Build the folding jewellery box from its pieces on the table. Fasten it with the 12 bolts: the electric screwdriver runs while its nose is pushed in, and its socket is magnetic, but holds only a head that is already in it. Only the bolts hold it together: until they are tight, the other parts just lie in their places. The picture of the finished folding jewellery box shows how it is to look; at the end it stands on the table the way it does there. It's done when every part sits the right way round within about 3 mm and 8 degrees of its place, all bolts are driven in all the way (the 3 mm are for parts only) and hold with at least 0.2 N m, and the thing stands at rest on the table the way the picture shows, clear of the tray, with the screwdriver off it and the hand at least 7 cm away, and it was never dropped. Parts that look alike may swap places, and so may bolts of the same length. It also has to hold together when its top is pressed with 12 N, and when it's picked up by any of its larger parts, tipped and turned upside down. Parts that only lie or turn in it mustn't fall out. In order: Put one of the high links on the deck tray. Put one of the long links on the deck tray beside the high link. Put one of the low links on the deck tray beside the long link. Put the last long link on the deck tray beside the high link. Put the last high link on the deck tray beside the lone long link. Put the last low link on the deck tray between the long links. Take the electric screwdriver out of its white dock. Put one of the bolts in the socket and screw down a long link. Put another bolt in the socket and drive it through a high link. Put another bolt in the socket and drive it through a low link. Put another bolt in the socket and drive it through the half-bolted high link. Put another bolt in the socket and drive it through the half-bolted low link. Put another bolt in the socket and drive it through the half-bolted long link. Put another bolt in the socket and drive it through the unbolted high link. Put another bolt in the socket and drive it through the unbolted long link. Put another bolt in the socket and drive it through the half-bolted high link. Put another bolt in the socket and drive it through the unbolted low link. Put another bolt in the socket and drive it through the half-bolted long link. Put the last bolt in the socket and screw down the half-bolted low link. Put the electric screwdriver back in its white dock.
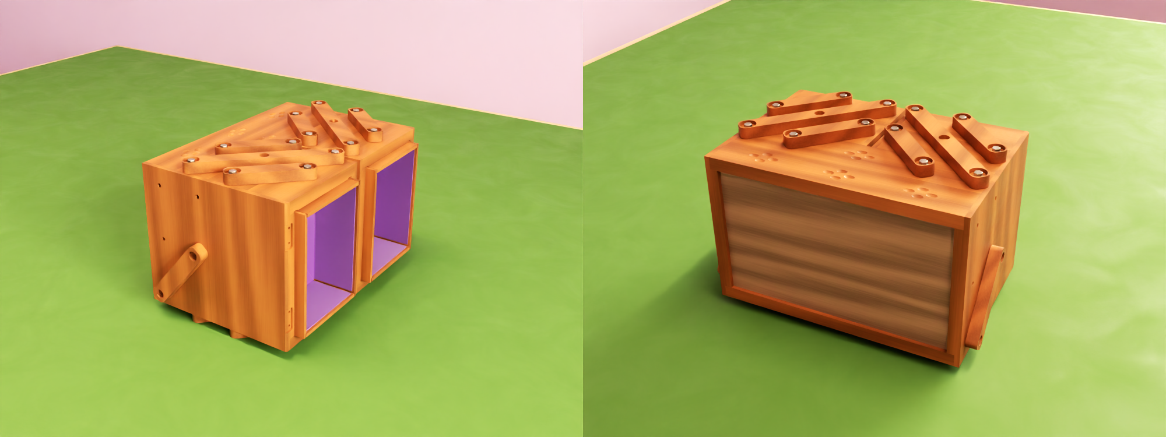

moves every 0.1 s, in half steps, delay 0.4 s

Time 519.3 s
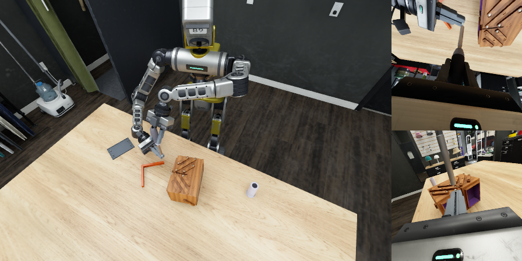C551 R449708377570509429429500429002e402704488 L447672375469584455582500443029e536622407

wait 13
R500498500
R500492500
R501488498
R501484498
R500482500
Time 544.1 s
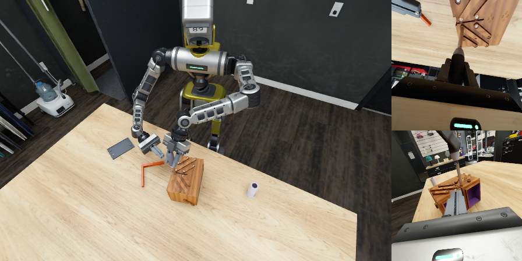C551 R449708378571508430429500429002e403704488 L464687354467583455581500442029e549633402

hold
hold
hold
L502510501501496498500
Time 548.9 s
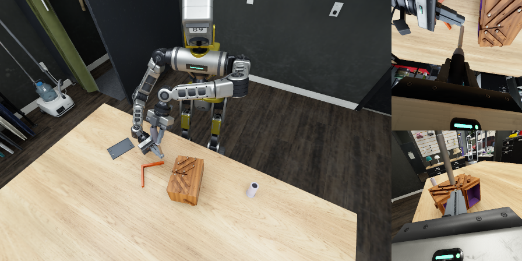C551 R449708377571508430429500429002e403704488 L447671375469584455582500443029e536623407

R498488499
R499486497
R501484498
R500484500 L501506503
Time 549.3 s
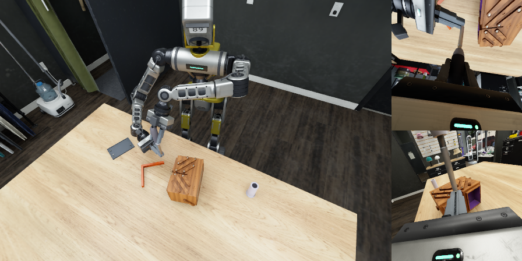C551 R450704377571508430429500429002e401703487 L447671375469584455582500443029e536623407

R500486500
hold
hold
hold
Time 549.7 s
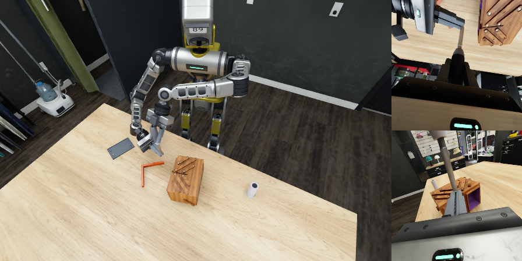C551 R449703377571509430429500429002e400702487 L447670375469583455582500443029e536622407

R500496500
R502502501
R502506501
R503508499
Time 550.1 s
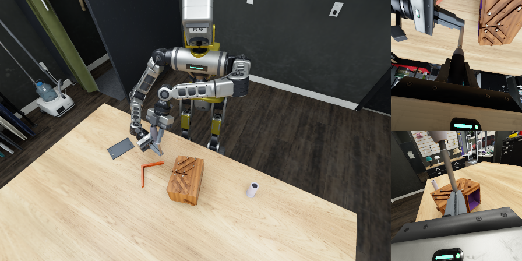C551 R449702377571509430429500429002e400701487 L447670375469583454582500443029e536622407

hold
R500502500
L499502502502500501500
hold
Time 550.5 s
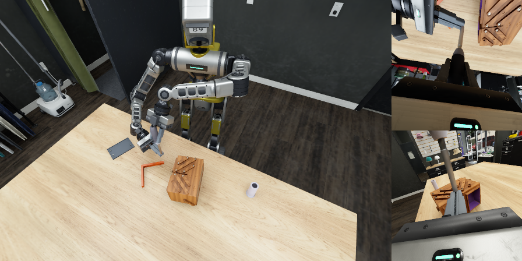C551 R449703377571509430429500429002e400702487 L447670375469583455582499443029e536622407

hold
hold
hold
hold
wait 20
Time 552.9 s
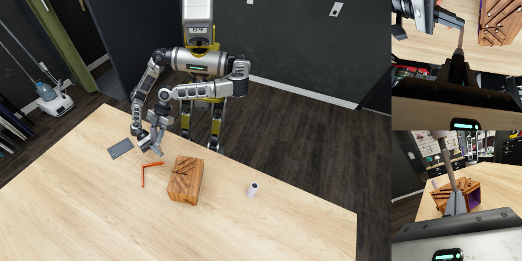C551 R449704377571508430429500429002e401702487 L447671375469583455582499443029e536622407

R500498500500500500515
R500498500500500500511
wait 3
R500504500
R499506502
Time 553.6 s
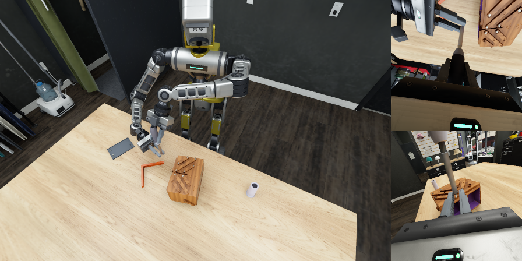C551 R449703377571508430429500429013e401702487 L447671376469584455582500443029e536623407

R493506508 L502488501
R482506517503502499500 L503476499
R467510531515502495500 L513460487
R455518540531504488504 L526452472
R454518538547508480500 L545462452
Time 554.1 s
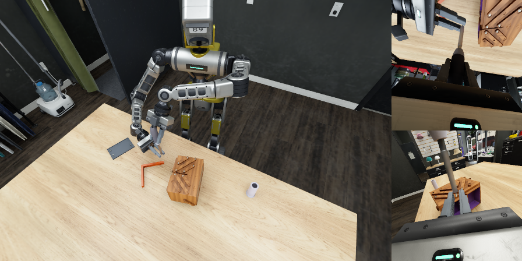C551 R449704377571508430429500429013e401702487 L447671375469584455582500443029e536623407

R460518535558512474500 L559478437e548496494
R463516531562516474500 L564494429
R463514531562518474500 L566506430500502500500
R461514530562522474500 L566518433
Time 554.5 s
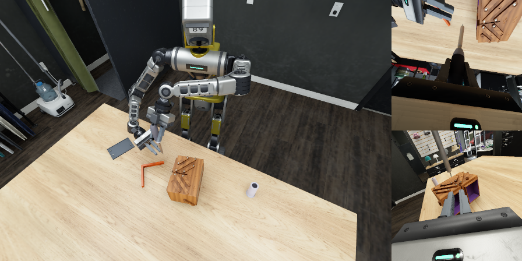C551 R442706383570514430428511431013e395699494 L450664372469584455582500443029e539620407

R461516533562524474500 L564528436
R460516532561528476503 L561536438497500501500
R459516529560532478500 L557542444
R460516527557536479495 L543544460500502500500
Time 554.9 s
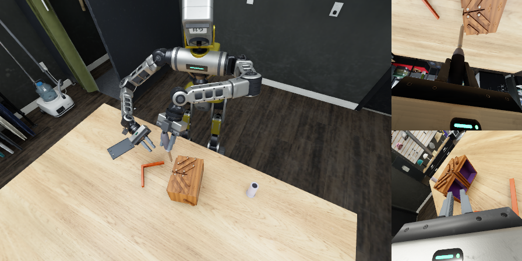C551 R434710390566532432428552454017e384687498 L464662358468584456581500442029e549622405

R462516528556538480496 L524544475
R461516530555540482500 L512536488
R459516529554542484500 L507526497
R459518529551544484500 L502512501
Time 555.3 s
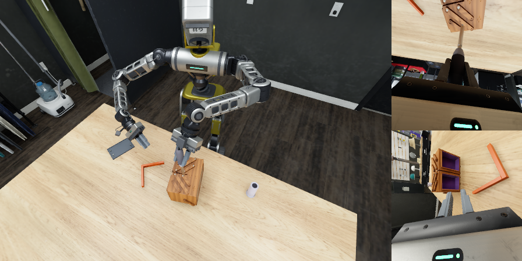C551 R425713397560551439435576500020e377675501 L478670344468583455581500442029e559628404

R459520529550548486500
R457522528549552488504
R458522526547552488500
R457522528545554492497
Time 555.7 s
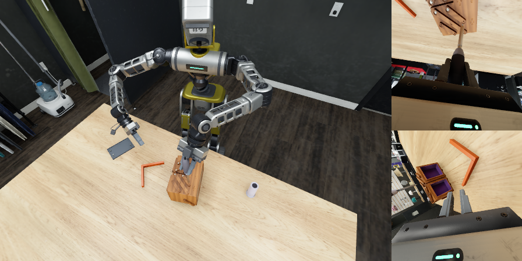C551 R416717403550568447453573549016e375668502 L481678341467583456581500441029e561633403

R457522528543556495500
R457524525540558496500
R459528525539560498500
R464530525537560501500
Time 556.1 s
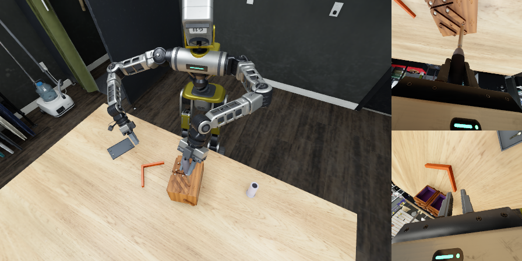C551 R407722409540582458485551585020e374665503 L481679341467583455581500441029e561633403

R465530523534562502500
R468532523530562504500
R469536521528560508500
R475542518521550508500
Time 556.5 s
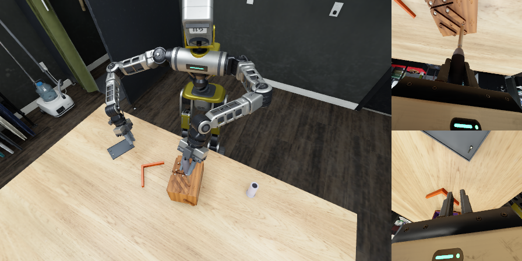C551 R397727415526592471527522594017e374664502 L481679341467583455581500441029e561633403

R483548513515538507500
R489542510510522503500
R497530505
R501516503
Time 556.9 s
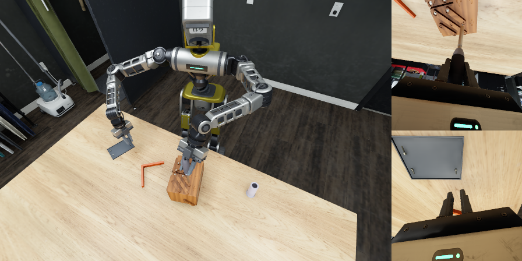C551 R390735420513598485566503575017e374666499 L481679341467583455581500441029e561633403

hold
hold
hold
R500500500
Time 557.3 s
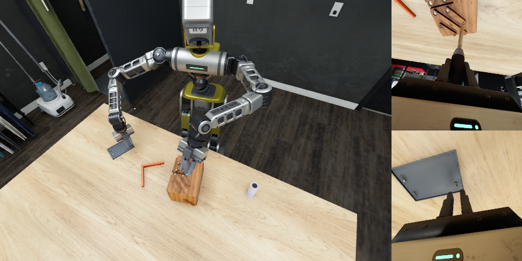C551 R387743422507599490579500561017e376669497 L481679341467583455581500441029e561633403

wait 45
R500500500500500500493
R501500498498500499500 L500502500
R501502498493500496500 L502506501
R501504498487500490500 L502510501
R501504498483500485500 L503514499
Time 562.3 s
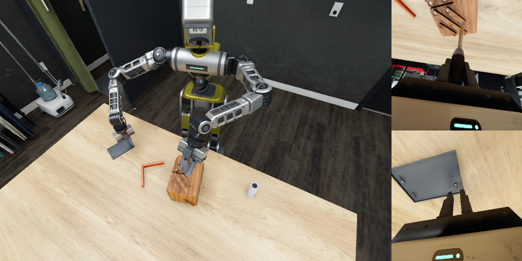C551 R387744422507599490579500561017e376670497 L481679341467583455581500441029e561633403

R502504497478500482500 L502514501
R502506497475500483500 L502510501
R503504495475500483500 L500504500
R501502494476500481500 L498502499
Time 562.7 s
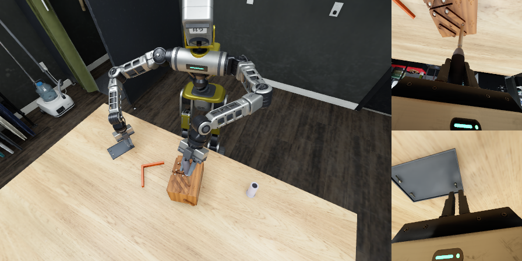C551 R388745422513598484579500562009e375669499 L482681341467583455581500441029e561633403

R500506496480500486500 L498504496
R498510499488500493500 L496504495
R500512500 L496504495
R501510498 L498504496
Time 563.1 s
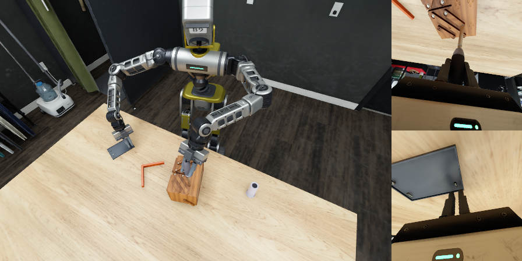C551 R388746421526591467579500562009e375668505 L482682341467583455581500441029e562634402

R502506501
R504502505 L500508500
R503500507 L502508501
R498500508 L503510502
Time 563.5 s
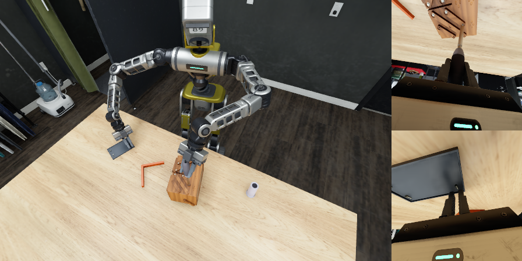C551 R388748420530587460579501562009e375668507 L481682340468584456581500441029e560635402

R495500509
R494500510
hold
R500500504
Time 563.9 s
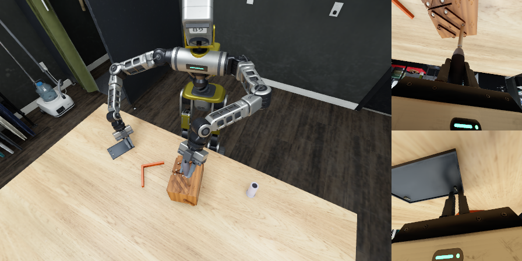C551 R388748421530587460579501561009e375668507 L481683340467583455581500441029e561635402

R501502503501498498503 L500508500
R501502503501498498503
R502502504503500499495
hold
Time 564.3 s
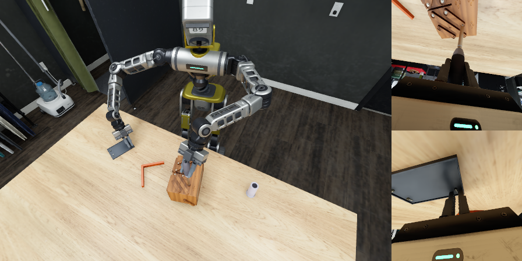C551 R387748422530587460579501561009e375668508 L481683340467583455581500441029e561635402

R498498499500500500500
hold
hold
R501500503503500502500
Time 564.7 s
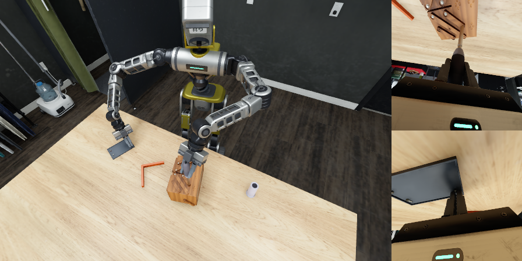C551 R387748423531587461579500562003e375668508 L481684340467584456581500441029e561635402

R499500506508500507500
R496502507514500511500e497492486
R495502504518500513500
R498502503520500517500
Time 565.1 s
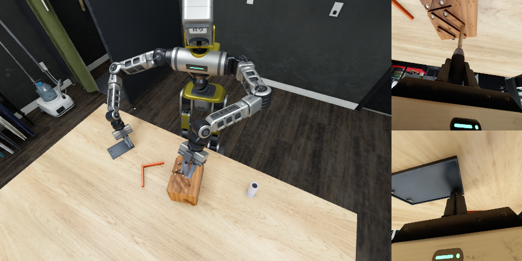C551 R387748422531587461579500562003e375668508 L481684340467584456581500441029e561635402

R500504504522500518500
R499502502523500516500
R497502501525500517500
R496504502527500521500
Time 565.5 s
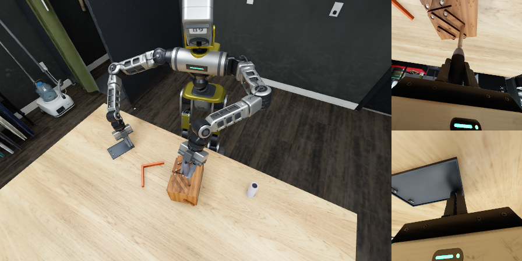C551 R386748424523593471579500562003e374667506 L481684340467584456581500441029e561635402

R498504503527500521500
R499504502518500516500
R499506502509500508500
R499506502
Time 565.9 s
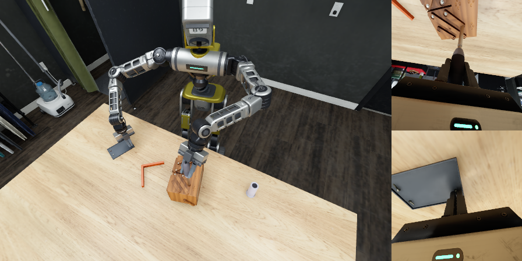C551 R386749424509599488579500562003e375669499 L481684340467584456581500441029e561635402

hold
R499506502498500499495
hold
hold
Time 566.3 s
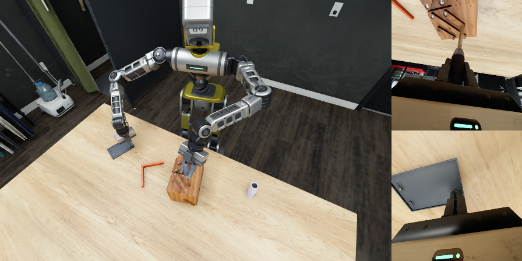C551 R386750424500600500579500562003e377672493 L481684340467583456581500441029e561635402

hold
hold
hold
hold
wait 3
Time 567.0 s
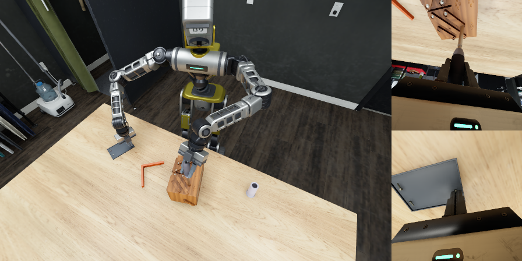C551 R386750424500600499579501562002e377672493 L481684340467583456581500441029e561635402

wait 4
R499504502
R499492502 L500500500
R503476499498496499500 L500502500
R514456488494482494500 L500506500
R529448480488464488500 L502510501
R536458471482450487500 L500514500
R539472467475442487500 L500518500
R542478465471438487500
R546482467470436489500 L501514498
